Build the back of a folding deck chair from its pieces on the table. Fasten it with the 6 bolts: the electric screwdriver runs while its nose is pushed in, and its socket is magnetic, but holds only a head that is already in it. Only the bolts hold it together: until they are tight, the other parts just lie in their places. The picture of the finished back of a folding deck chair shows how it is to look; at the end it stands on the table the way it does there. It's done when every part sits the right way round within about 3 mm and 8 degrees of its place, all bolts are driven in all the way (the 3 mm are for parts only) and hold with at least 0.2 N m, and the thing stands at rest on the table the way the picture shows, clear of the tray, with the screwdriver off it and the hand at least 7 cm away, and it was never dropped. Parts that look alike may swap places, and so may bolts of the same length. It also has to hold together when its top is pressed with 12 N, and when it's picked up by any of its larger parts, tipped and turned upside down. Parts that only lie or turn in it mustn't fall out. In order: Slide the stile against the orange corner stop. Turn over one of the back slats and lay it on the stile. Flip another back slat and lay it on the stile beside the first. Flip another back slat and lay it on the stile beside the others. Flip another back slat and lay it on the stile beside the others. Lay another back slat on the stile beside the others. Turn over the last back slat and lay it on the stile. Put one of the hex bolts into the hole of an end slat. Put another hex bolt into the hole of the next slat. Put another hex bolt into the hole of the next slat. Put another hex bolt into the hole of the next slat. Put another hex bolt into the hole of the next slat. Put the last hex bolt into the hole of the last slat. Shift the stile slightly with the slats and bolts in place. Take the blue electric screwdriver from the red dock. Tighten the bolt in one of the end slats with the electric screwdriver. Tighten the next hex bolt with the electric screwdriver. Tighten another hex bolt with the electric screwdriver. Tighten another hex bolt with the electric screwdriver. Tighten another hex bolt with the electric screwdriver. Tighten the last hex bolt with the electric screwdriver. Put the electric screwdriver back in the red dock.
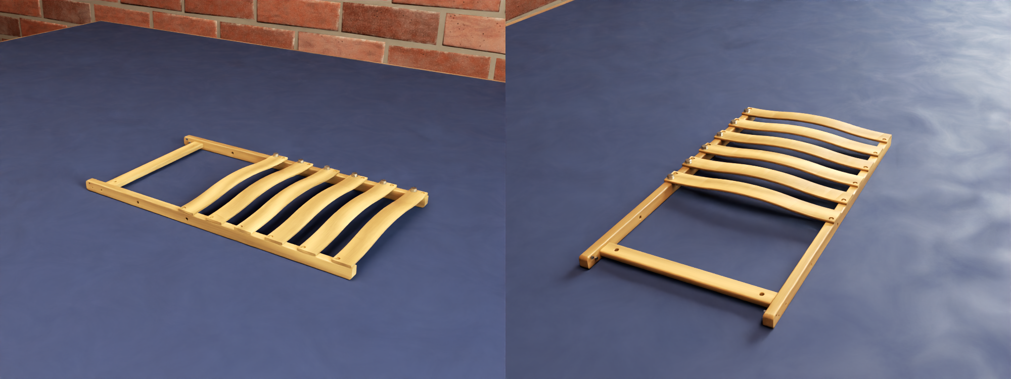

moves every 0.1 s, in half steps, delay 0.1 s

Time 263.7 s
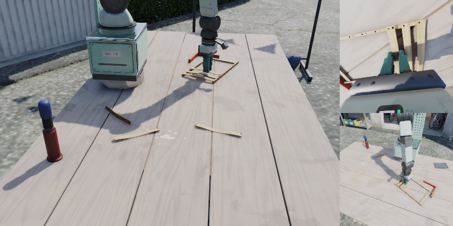C529 R543655632500600499448499414018e522519618

R499504499
R500504497
R501504499
hold
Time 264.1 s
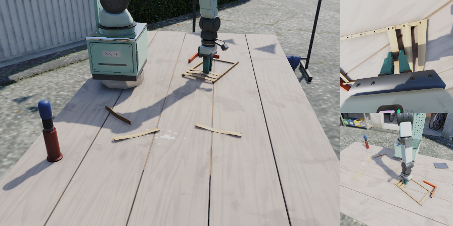C529 R543656632500600499449499414018e523519618

R501502501
hold
R500502503
R499504501
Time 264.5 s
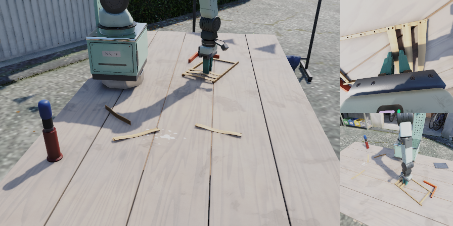C529 R544656632500600499449499414018e523520619

R497502500503500500500
R499502499
R501502499
hold
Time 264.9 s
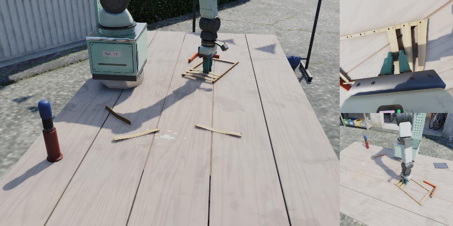C529 R543656632500600500449500414018e523520618

hold
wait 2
Re503502489
hold
hold
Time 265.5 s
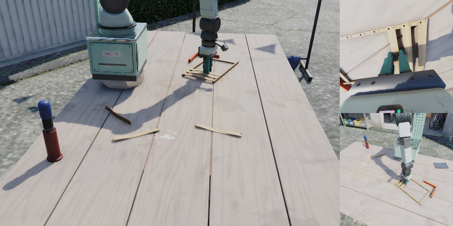C529 R544656632500600500449500414018e523520617

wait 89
R500500500500500500514
R500500500500500500505
hold
hold
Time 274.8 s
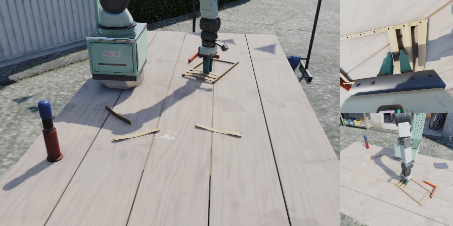C529 R544656632500600500449500414025e523520616

R500490500499500499500
R500468494501498496500
R503454475503498489500
R508456443507498479500
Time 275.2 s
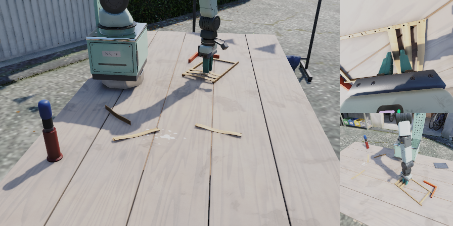C529 R543654631501600501449501414023e522517616

R510466419510498473540
R508478401511498472540
R509484394510498473540
R509486394507498476540
